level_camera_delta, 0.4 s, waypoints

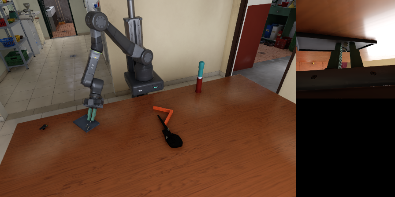R -382 685 844, -13 67 -73, 98 0 -18, 14. Base. Camera 703, -2 55 84, 100 4 0

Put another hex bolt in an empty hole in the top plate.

R501500500500500499486 B500500500
